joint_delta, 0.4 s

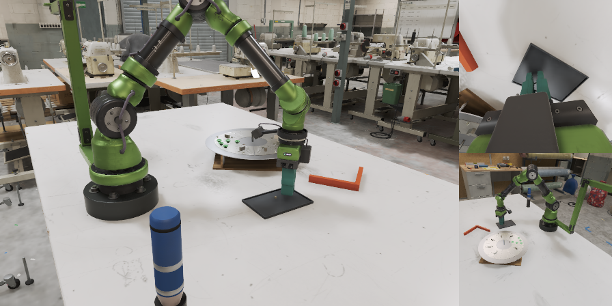R joints 2 36 -33 109 14 51 -13, 354 -195 28, 0 0 -100, -78 -62 0, 10. Camera -172 -743 401, 51 79 -35, 84 -54 1

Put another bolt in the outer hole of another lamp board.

R472521461488533519632490
